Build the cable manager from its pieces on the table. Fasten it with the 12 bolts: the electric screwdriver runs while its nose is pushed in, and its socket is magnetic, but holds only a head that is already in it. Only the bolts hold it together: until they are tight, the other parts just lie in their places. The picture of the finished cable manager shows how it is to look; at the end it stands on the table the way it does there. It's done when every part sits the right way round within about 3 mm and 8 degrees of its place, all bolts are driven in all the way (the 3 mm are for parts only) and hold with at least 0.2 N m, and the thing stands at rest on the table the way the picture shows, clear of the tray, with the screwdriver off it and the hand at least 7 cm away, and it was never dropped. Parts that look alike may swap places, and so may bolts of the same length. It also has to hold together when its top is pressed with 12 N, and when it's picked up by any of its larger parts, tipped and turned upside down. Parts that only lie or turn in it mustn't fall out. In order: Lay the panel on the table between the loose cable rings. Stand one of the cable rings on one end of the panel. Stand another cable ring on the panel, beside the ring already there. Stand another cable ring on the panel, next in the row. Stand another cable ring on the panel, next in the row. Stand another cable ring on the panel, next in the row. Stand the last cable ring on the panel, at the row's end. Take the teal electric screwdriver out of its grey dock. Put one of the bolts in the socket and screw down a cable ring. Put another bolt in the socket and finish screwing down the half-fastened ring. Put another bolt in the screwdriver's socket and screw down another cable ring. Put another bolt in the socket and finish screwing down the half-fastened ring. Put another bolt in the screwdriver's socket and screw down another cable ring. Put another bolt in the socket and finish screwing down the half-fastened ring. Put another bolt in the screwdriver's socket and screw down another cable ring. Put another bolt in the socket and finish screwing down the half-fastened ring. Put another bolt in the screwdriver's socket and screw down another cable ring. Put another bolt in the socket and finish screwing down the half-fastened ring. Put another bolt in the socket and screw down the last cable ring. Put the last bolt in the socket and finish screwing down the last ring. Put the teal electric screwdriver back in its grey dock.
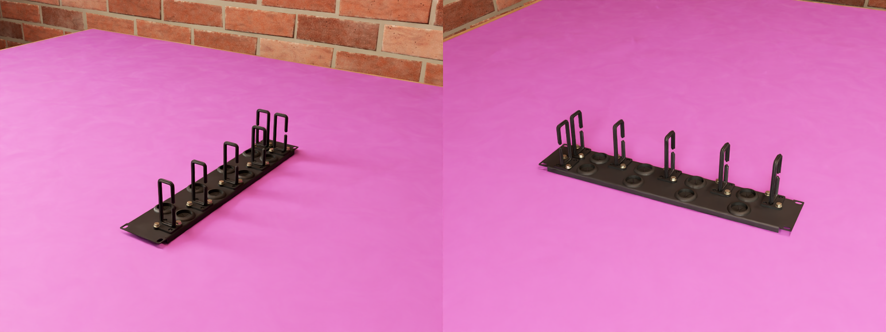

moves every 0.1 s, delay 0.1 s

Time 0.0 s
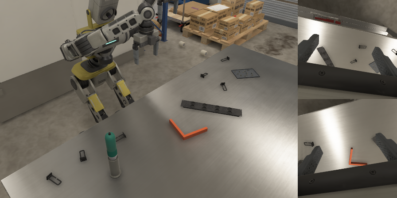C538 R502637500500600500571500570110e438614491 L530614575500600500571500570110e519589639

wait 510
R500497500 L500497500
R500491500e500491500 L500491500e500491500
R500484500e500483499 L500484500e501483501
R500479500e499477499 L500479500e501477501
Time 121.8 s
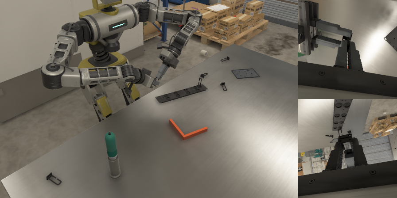C538 R513668497557559557430499571022e414624443 L515663499449570450550572548004e569625594

hold
hold
hold
R499500499
R495495494
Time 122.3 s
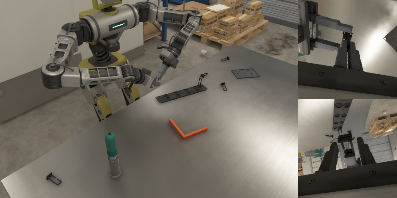C538 R513668497557559557430499571039e414624443 L516663499449570450550571549004e569624594

R490488489
R488484486
R488484485
R492490490
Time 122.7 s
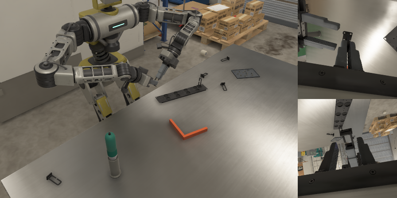C538 R509663492557559557430499571039e409622443 L516663499449570450550571549004e569624594

R497496497
hold
hold
hold
hold
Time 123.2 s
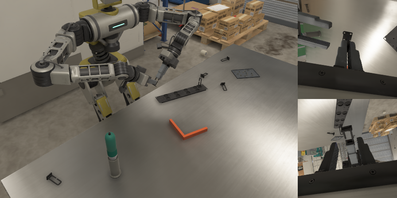C538 R508661490557559557430499571039e406621443 L516663499449570450550571549004e569624594

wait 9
R499500499
R495502495500501502500 L503499503502497501500
R488505489500503505500 L507498507506494503500
R479507479500505508500 L513500511513487505500
R472508470500507511504 L519505514519479508500
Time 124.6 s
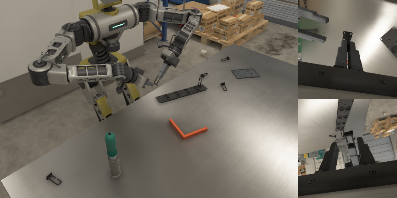C538 R504662487556562555432496573039e404621444 L518663501450572451545569557004e569624595

R468510464500509513500 L522509516523473509500
R466512462500509514497 L523512517525470509500
R466513461500509514500 L524512516525468508500e500488506
R467514460500510514500e481495507 L525512516524467507500
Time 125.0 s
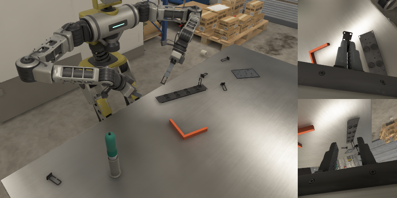C538 R490667471549572549444483581040e392618447 L527667508459582460505547588004e569620599

R467515461499510513500 L525512516522466506500e500491505
R466515462499510513500 L525512515521465505500
R466511462498511513500 L525510515520464504500
R466512463498511512505 L524511517519464503500
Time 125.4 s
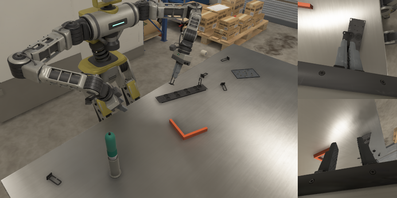C538 R475673454541581541462475589040e384616450 L538672514470590470455514588004e569616601

R466511463498511512500 L523510516518463502500
R466512463498511512496 L523510515517462501500
R466513462497512511500 L524510515516462500500e500493500
R466515462497512511500e495503503 L524510516514462498500
